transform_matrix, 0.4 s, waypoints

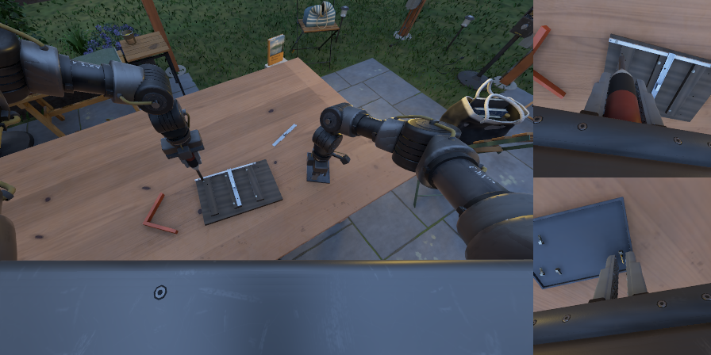R 545 -197 31, -7 0 -100, -99 9 7, 12. L 514 252 171, 1 1 -100, 34 -94 0, 32. Base. Head 0 60. Camera 117 0 752, 50 0 -87, 0 -100 0
right matrix: -0.095 -0.993 -0.069 0.545 -0.996 0.095 0.002 -0.197 0.004 0.069 -0.998 0.031; gripper: 0.012
left matrix: 0.940 0.342 0.009 0.514 0.342 -0.940 0.006 0.252 0.011 -0.002 -1.000 0.171; gripper: 0.032
base: 0.000 0.000 0.000
head: -0.001 1.048

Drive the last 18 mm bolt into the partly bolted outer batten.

right matrix: -0.095 -0.987 -0.130 0.545 -0.995 0.093 0.020 -0.197 -0.007 0.132 -0.991 0.018; gripper: 0.010
left matrix: 0.942 0.336 0.002 0.514 0.336 -0.942 -0.001 0.251 0.001 0.001 -1.000 0.163; gripper: 0.010
head: 0.001 1.046
